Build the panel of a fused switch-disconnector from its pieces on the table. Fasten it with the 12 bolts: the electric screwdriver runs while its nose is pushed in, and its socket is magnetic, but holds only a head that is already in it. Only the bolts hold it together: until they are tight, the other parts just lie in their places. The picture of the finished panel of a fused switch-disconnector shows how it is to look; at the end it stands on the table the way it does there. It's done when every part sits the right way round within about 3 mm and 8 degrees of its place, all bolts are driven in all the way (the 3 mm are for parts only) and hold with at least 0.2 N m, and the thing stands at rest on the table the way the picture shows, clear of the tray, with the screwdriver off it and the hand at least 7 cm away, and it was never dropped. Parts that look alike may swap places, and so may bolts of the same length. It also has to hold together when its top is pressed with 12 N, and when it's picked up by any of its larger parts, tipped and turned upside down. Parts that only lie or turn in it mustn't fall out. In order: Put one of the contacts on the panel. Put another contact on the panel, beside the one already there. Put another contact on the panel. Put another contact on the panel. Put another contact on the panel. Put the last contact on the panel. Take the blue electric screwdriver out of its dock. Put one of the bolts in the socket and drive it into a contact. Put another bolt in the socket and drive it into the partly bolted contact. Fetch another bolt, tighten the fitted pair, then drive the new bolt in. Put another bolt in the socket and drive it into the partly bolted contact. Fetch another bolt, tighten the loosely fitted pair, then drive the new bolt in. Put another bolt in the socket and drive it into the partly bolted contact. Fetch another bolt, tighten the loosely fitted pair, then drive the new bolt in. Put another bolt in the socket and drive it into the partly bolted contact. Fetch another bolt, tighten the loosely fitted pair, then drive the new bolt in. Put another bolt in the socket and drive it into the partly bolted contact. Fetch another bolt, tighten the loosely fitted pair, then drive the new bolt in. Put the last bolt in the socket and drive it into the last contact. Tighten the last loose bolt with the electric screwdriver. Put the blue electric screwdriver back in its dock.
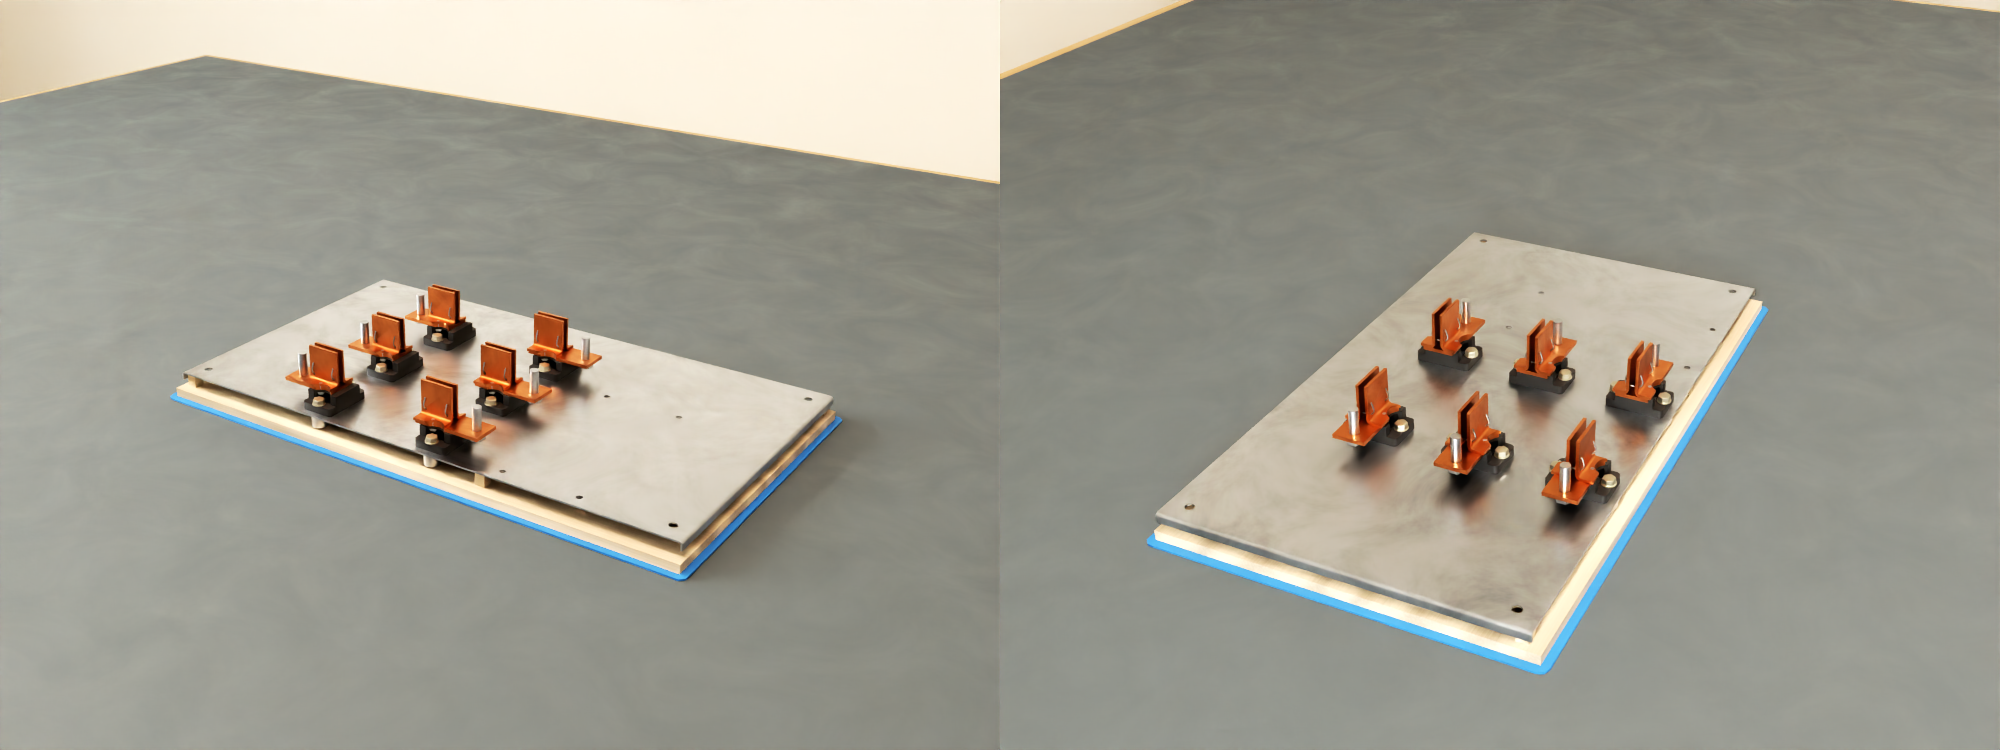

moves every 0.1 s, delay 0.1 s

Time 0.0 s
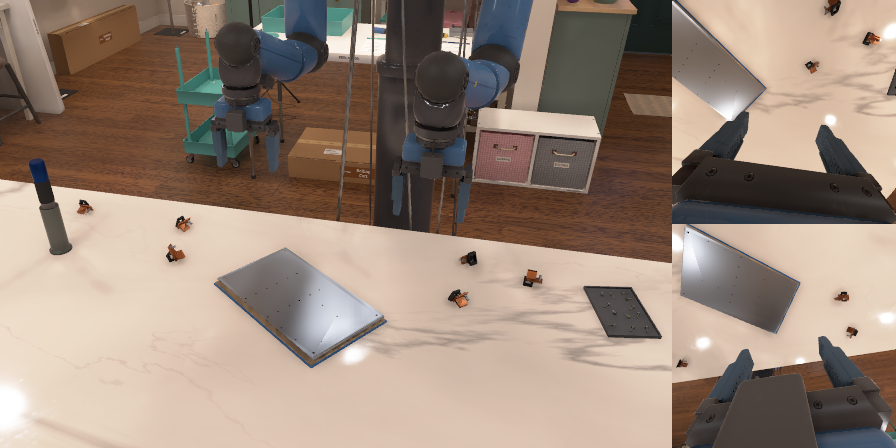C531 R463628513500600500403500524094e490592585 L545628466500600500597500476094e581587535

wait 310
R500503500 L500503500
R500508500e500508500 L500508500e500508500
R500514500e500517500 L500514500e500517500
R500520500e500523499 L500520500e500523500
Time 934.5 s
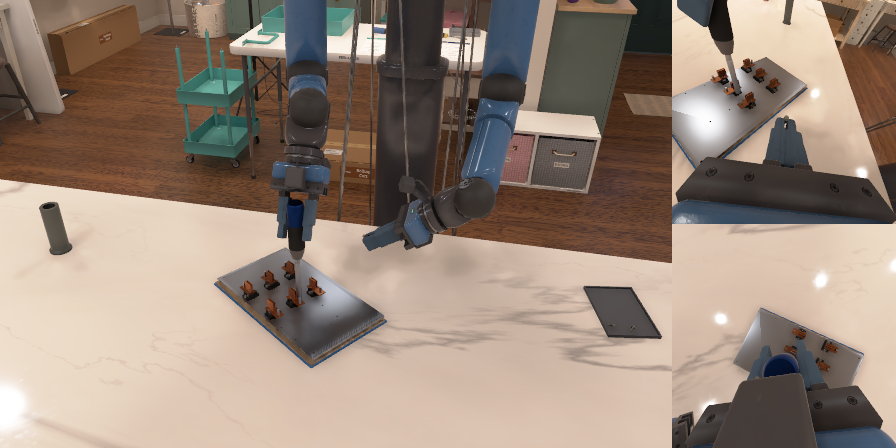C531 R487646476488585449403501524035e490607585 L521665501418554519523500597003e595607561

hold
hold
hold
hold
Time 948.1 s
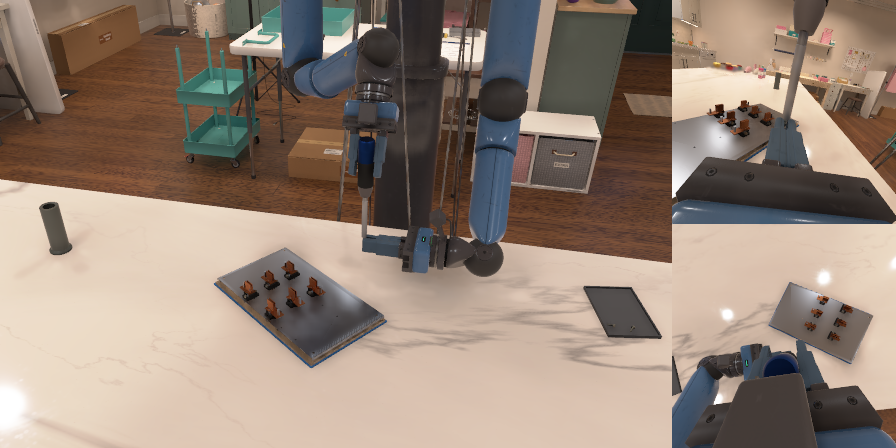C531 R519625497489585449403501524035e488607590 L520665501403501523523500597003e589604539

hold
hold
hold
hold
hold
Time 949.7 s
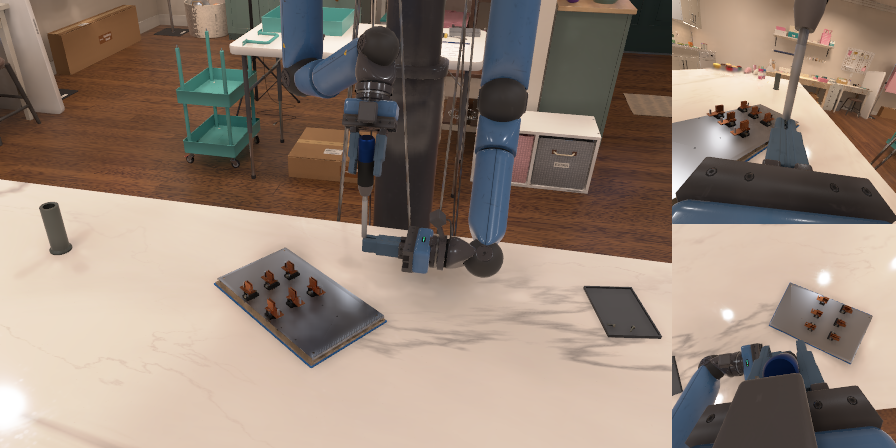C531 R519624497489585449403501524035e488607589 L519664501403500523523500597003e589604539

hold
hold
hold
L500499500
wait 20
L500499500500500500515
L500499500500500500511
hold
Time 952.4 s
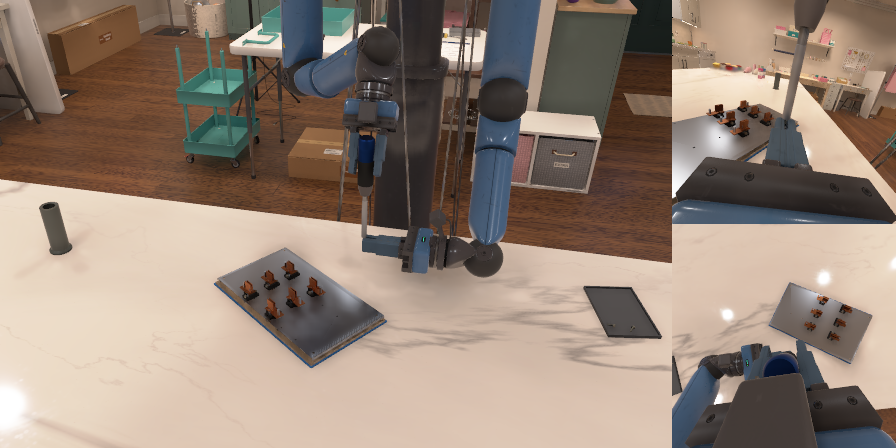C531 R519625497489585449403501524035e488607589 L519665501403501524524500597003e589604539

hold
hold
hold
hold
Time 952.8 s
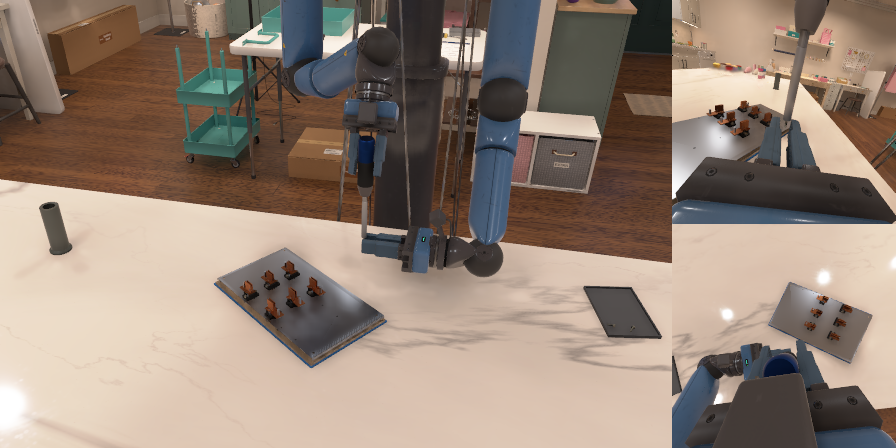C531 R519625497489585449403501524035e488607589 L519665501403501524524500597014e589604539

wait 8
R500498500
R499492500
R497485499
R486491491
R473501482 L501500500
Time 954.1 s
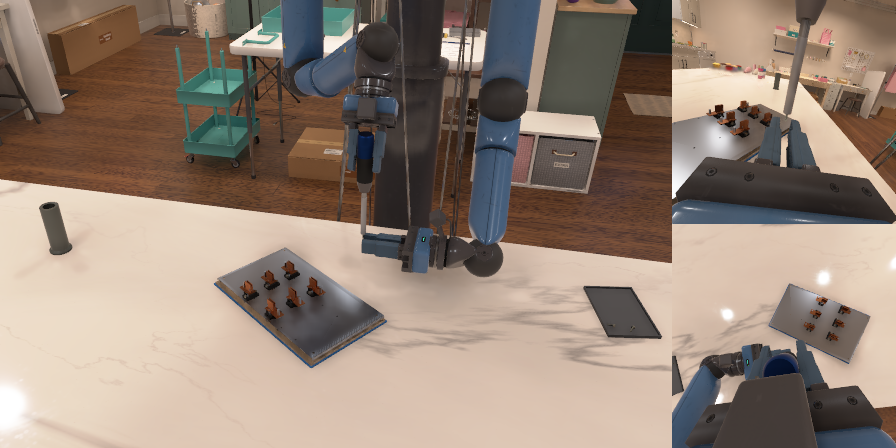C531 R518622497489585449403501524035e488607588 L519665501403501524524500597014e589604539

R464508476 L508500498
R460510473 L517499495499501500497
R459510472 L528501492494504499509
R460509472 L537503490488508497500
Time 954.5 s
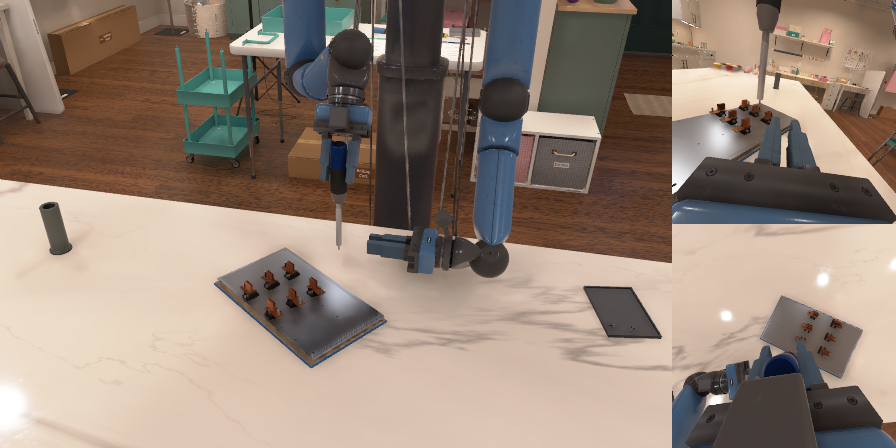C531 R504625487489586449403502524035e490607587 L523665500403501524524500597014e590604538

R464509474 L544505489481513494497
R468510476 L548506488475517493500
R476510482 L551506488473518492497
R484510489 L552505488473518492500
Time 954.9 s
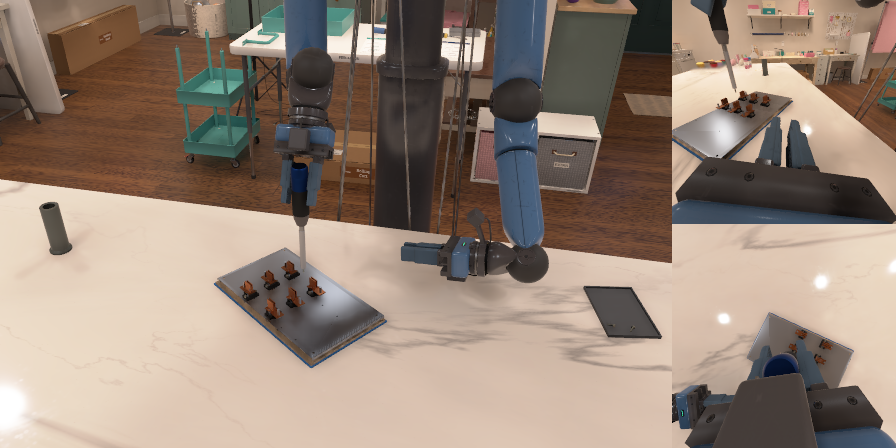C531 R488629475489586449403502524035e490607580 L542667495409516538541523588013e595602531

R491511496 L553507488472518492500
R496512499 L552508487472519492500
R499513500 L552508485473519492500
R499512501 L552507484473518492500
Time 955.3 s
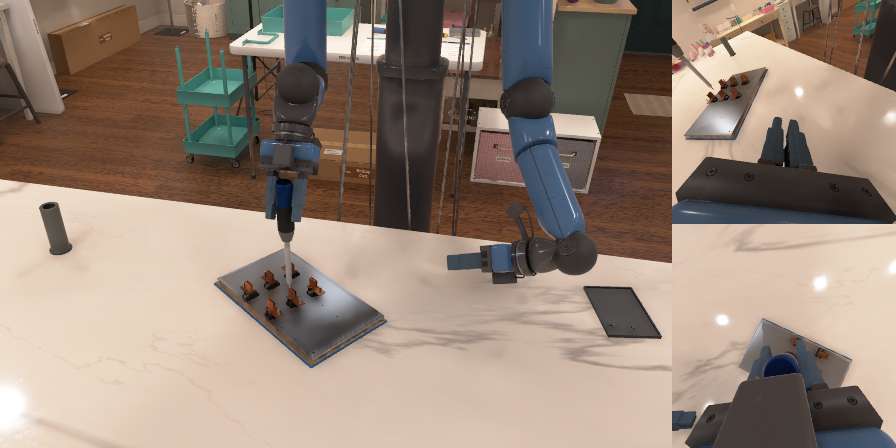C531 R483635472489585449403502524035e490607579 L565670490424545548565548559009e599601529

R499507501 L551507483472518491500
L551506482472519491500
L552505481473519492500
L553505479473518492500
